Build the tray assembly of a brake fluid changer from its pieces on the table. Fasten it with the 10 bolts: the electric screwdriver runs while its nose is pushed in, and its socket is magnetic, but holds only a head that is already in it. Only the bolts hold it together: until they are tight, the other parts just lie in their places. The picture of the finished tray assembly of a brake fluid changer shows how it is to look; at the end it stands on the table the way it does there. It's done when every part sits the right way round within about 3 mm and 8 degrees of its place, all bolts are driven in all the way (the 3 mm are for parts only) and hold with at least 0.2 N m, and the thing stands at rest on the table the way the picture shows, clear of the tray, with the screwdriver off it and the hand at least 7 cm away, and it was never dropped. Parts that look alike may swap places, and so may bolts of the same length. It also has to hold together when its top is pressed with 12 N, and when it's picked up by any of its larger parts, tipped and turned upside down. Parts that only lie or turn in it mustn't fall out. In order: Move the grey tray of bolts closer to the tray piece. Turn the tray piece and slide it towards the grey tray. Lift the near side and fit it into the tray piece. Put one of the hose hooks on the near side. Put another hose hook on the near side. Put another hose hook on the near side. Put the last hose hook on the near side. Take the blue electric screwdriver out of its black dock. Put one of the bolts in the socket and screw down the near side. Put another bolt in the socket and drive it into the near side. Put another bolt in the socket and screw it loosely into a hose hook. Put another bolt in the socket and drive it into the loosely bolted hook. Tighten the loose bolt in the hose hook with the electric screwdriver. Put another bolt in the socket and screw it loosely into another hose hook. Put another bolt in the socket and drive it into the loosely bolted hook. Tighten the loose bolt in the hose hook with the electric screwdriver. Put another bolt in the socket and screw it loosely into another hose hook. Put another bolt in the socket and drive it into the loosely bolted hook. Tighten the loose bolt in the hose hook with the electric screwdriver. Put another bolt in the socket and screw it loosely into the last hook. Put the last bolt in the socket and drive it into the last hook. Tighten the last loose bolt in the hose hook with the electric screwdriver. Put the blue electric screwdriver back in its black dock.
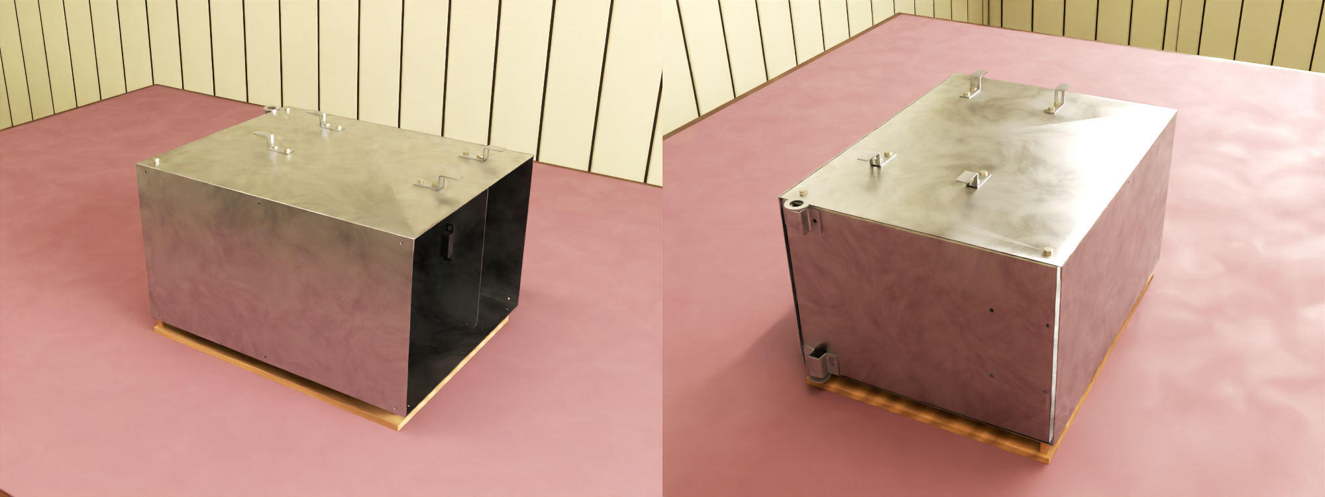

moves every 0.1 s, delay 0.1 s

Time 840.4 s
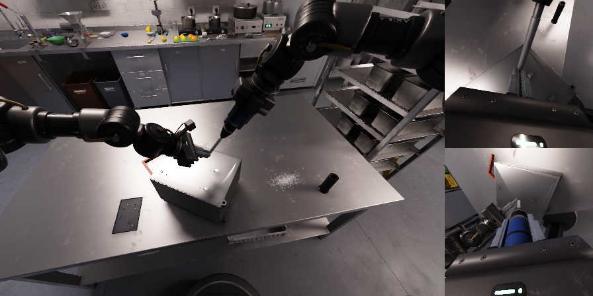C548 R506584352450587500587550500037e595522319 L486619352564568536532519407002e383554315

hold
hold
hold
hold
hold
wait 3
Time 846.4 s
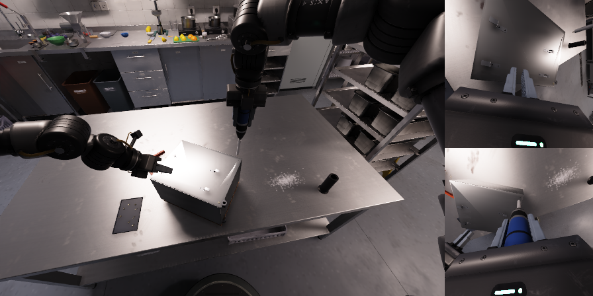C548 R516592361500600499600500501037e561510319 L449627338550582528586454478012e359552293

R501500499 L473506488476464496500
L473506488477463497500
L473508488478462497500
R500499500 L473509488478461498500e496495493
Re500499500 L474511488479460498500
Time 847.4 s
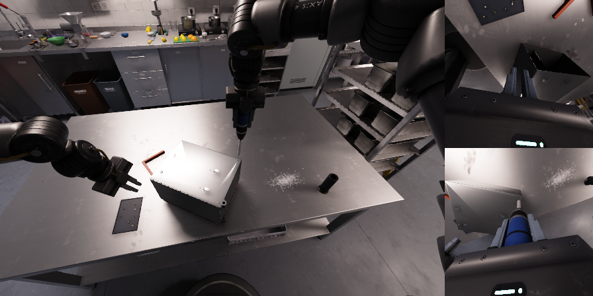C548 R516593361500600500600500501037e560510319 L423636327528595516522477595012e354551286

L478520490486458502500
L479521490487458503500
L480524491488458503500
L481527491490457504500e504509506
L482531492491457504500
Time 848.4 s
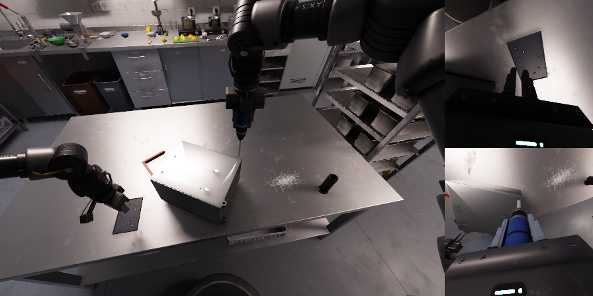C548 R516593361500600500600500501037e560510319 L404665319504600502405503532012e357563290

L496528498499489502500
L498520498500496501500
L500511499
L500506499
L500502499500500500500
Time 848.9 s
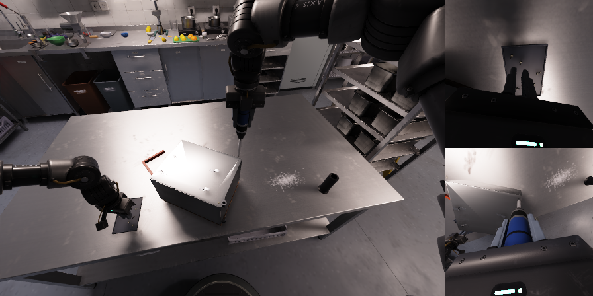C548 R516593361500600500600500501037e560509319 L402678318500600500401500513012e360571292

L499501499
hold
L500500500
hold
hold
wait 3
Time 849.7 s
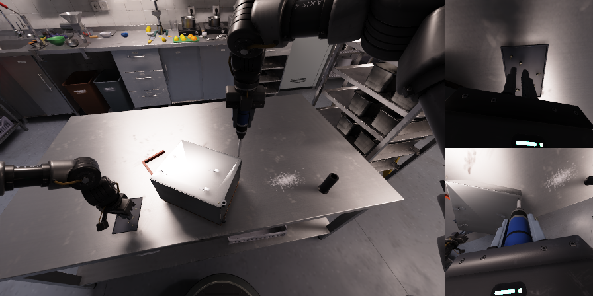C548 R516593361500600500600500501037e560509319 L402679318500600500401500513012e360571292

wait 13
R500500500
R500502500
R500506501
R500510501
R500512501
R500511500
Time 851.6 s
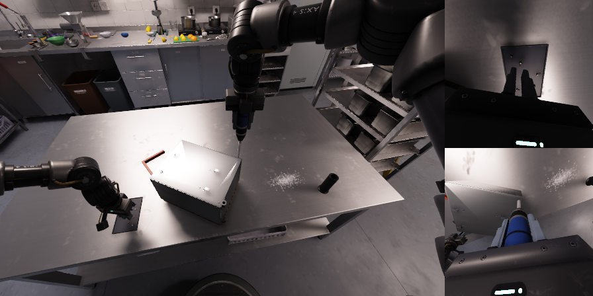C548 R516596362501600500600499501037e560511320 L402679318500600500401500513012e360571292

R500508499
R500505499
R500503500
R500502500
hold
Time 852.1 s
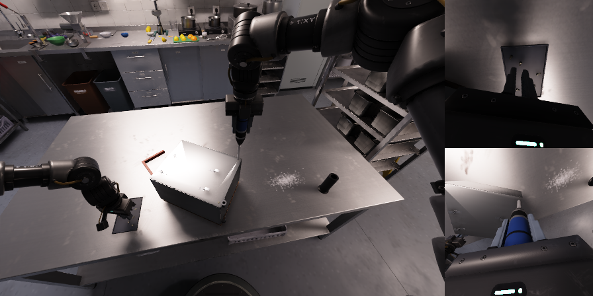C548 R516600362500600500600500501037e560514321 L402679318500600500401500513012e360571292

hold
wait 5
R501500499
R501502499
R500502500
R500501500
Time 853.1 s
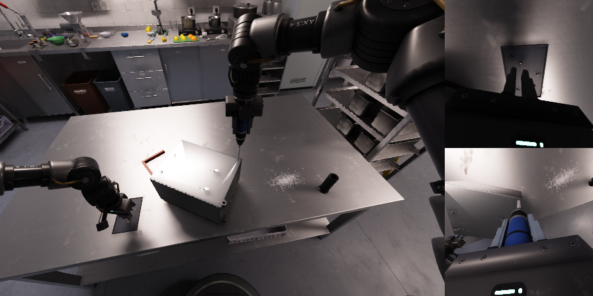C548 R516601362500600500600500501037e561515321 L402679318500600500401500513012e360571292

R500502500
R500503499
hold
hold
R501503500 L500500500
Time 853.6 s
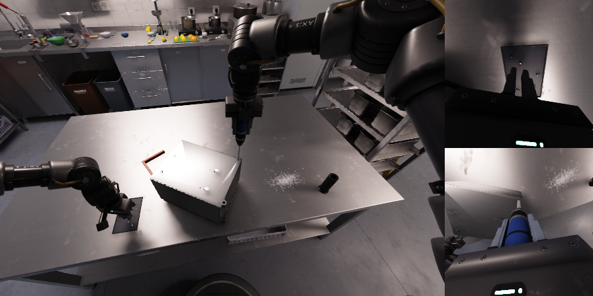C548 R516602362501600500600499501037e560515322 L402679318500600500401500513012e360571293

R501503500500500500500
hold
hold
R500503500
hold
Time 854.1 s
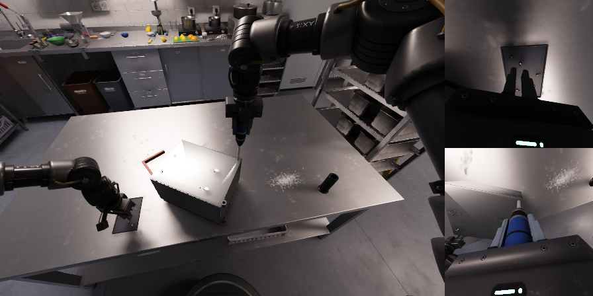C548 R516602362501600500600499500037e561515322 L402679318500600500401500513012e360571293

hold
R501503500
hold
hold
R500503500
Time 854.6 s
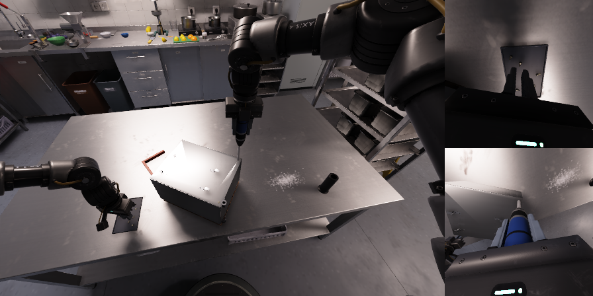C548 R516602362500600500600500500037e561515322 L402679318500600500401500513012e360571293

R500504500
hold
hold
hold
hold
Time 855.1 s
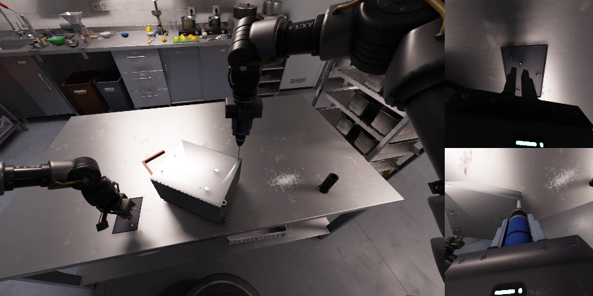C548 R516602362501600500600499500037e560515322 L402679318500600500401500513012e360571293

hold
hold
hold
hold
R501504500
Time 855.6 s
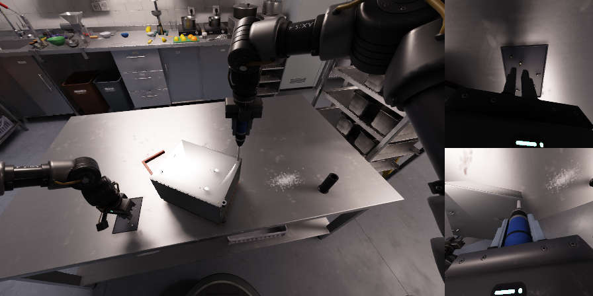C548 R516602362501600500600499500037e561515322 L402679318500600500401500513012e360571293

hold
hold
hold
hold
hold
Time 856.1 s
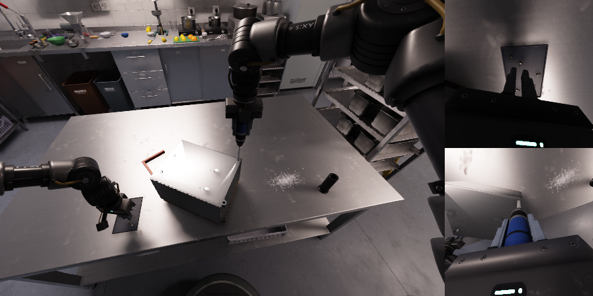C548 R516603362500600500600500500037e561516322 L402679318500600500401500513012e360571293

hold
hold
R500503500
hold
hold
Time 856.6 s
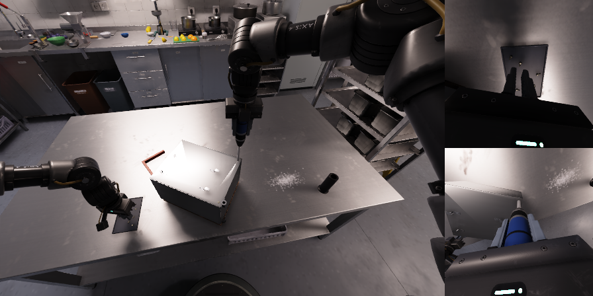C548 R516603362501600500600499500037e561516322 L402679318500600500401500513012e360571293

hold
hold
hold
hold
hold
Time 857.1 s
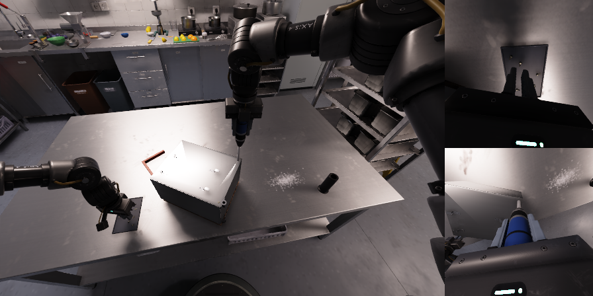C548 R516603362501600500600499501037e561516322 L402679318500600500401500513012e360571293

R500504500
hold
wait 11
Re505514506
hold
R501504501
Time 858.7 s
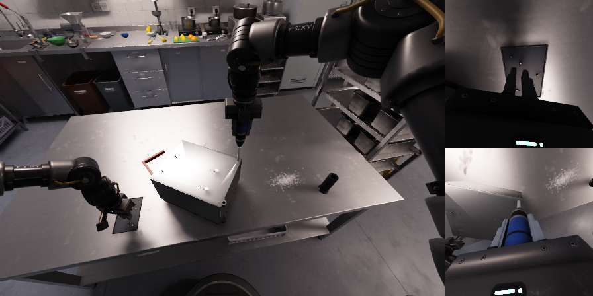C548 R515603362501600501600499501037e561517323 L402679318500600500401500513012e360571293

hold
hold
hold
hold
hold
hold
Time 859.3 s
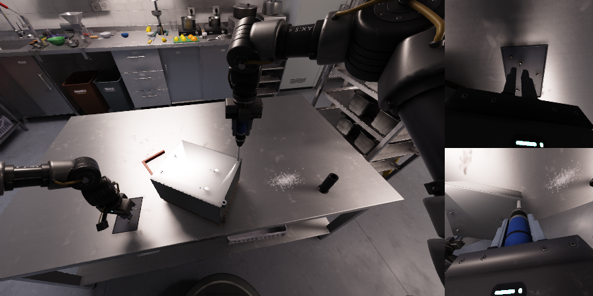C548 R516603362501600500600499500037e562519324 L402678318500600500401500513012e360571293

hold
R500504500
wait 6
Re504513505
hold
R501503500
Re501498499
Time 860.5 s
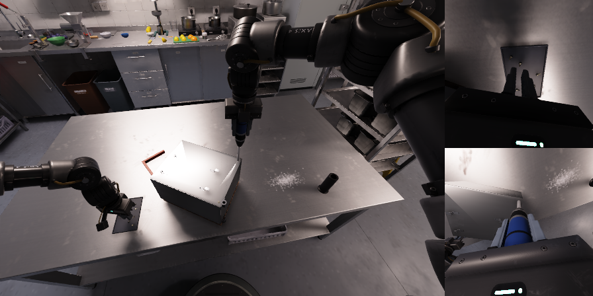C548 R515603362501600500600499501037e562521325 L402679318500600500401500513012e360571293

R501501500
R500500500e498494498
hold
hold
hold
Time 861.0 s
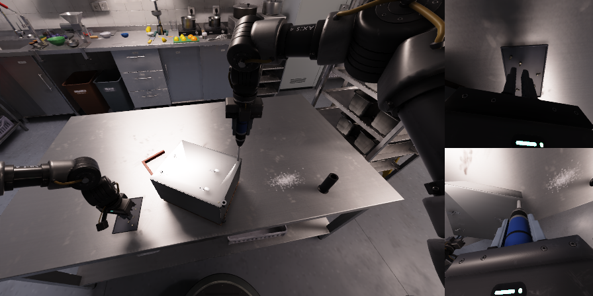C548 R516603362501600500600499500037e562519324 L402679318500600500401500513012e360571293

hold
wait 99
R500503500
hold
R500504500
hold
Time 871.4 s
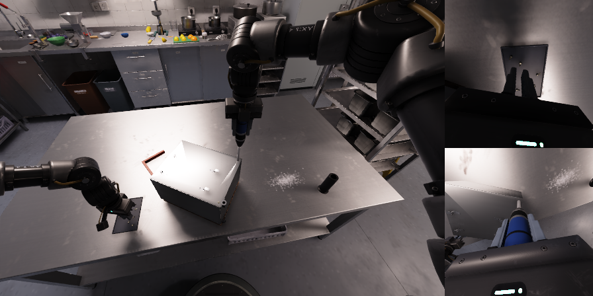C548 R515603362501600500600499501037e562519324 L402679318500600500401500513012e360571293

R500503500
R500503499
hold
hold
R501503500
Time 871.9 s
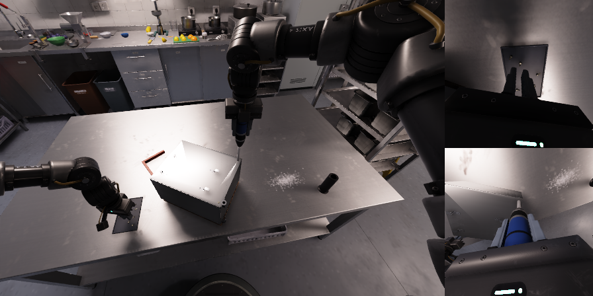C548 R515603362501600501600499501037e562520324 L402679318500600500401500513012e360571293

R500504500
hold
hold
R500503500
hold
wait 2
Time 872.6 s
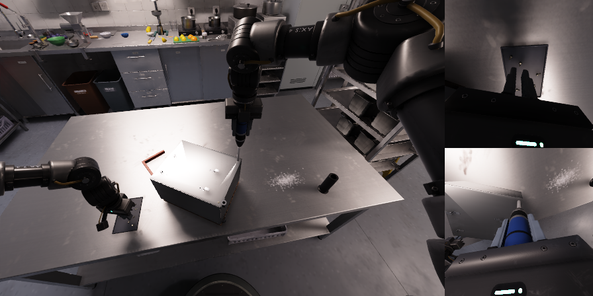C548 R515603362501600500600499501037e562520324 L402679318500600500401500513012e360571293

R500504500
hold
hold
R500503500
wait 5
Re506523508
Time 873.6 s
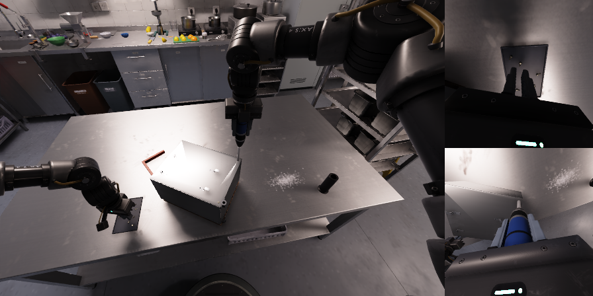C548 R515603362501600500600499501037e562520324 L402679318500600500401500513012e360571293

hold
hold
hold
hold
hold
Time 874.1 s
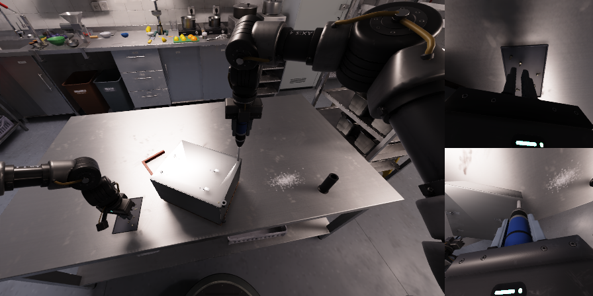C548 R515603362501600500600499501037e563525326 L402679318500600500401500513012e360571293

hold
hold
hold
hold
hold
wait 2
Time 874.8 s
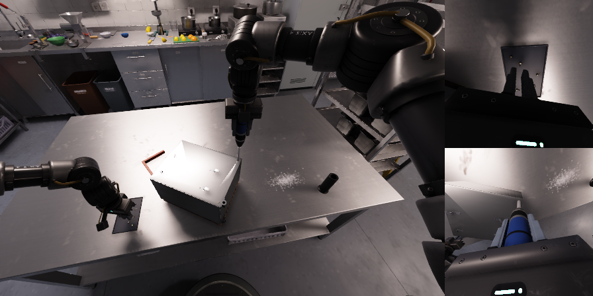C548 R515603362501600500600499501037e563525326 L402679318500600500401500513012e360571293

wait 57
R500500500 L500501499
R500495500e499493498 L500504497500499500500
R500487500e498485495 L499507495500498500500
R500478499e497477491 L498510493500497500500
R500473499e496475490 L499511493500497500500
R500478498 L500509495
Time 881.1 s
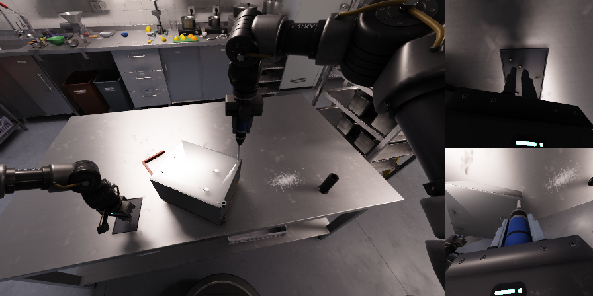C548 R515597362501600500600499500037e562517322 L401682315500600499400500510012e360573291

R500487499e497488494 L500507498
R501494500 L500506500
hold
hold
L500500499500500500496
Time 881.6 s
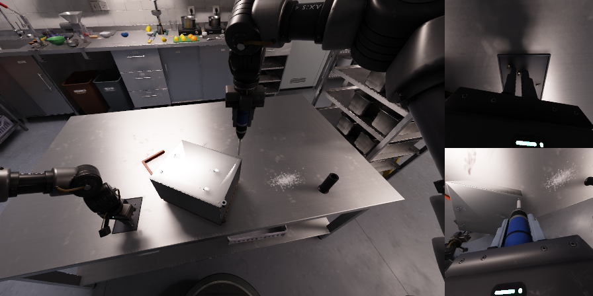C548 R515593361501600500600499501037e561514321 L401684315500600499400500509012e361575291

hold
hold
hold
hold
hold
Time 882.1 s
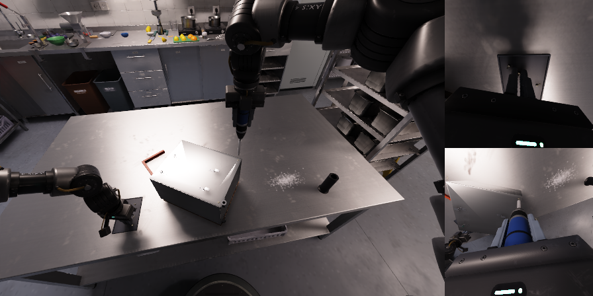C548 R515593362501600500600499501037e561514321 L401685315500600499400500509007e361575291

L500500500500500500493
hold
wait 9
L501499499
L501496499
L500493498
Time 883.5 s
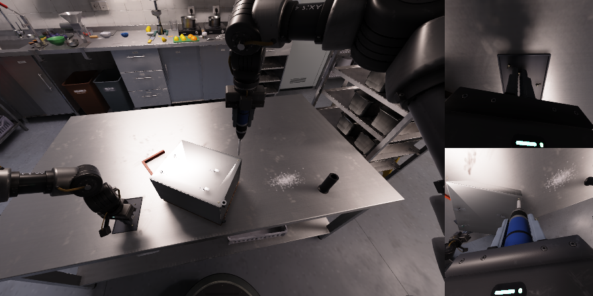C548 R515593362501600500600499501037e561514321 L401684315500600499400500509006e361574291

L498492495500502500500
L496495491500503500500
L497500491500503500500
L498505494
L499507497500501500500
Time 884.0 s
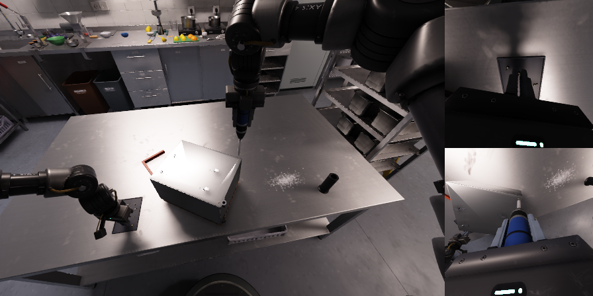C548 R515593362501600500600499501037e561514321 L400682312500600500401500512006e359574289

L500506499500500500515
L500503500500500500506
hold
L500499500
hold
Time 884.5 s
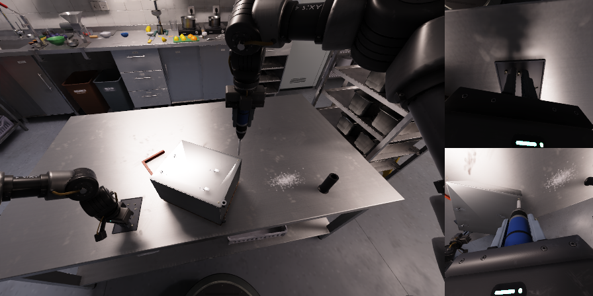C548 R515593362501600500600499501037e561514321 L400684312500600499401500513012e359575289

hold
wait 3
L500498499
L500495500
L500489503
L501485506
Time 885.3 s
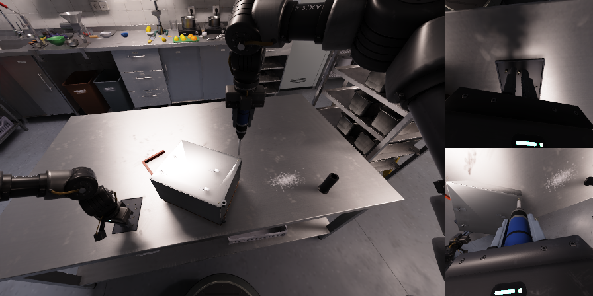C548 R516593362501600500600499501037e561514321 L400683312500600499401500513012e359574289

L501486506
L501490506
hold
hold
hold
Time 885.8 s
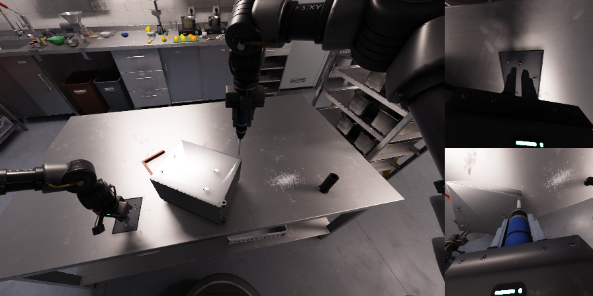C548 R515593362501600500600499501037e561514321 L400678315500600499401500513012e358571290

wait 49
L500503500
L501506500501501500500
L501510499
L500512499500502500500
L500511500e504504504
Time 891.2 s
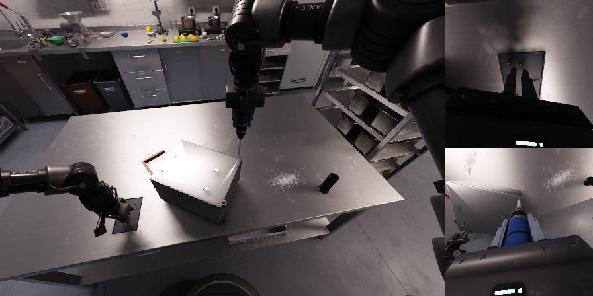C548 R515593362501600500600499501037e561514321 L400681314500600500401500514012e359573290

L501508500
L501505499
L500503499
hold
L500500500
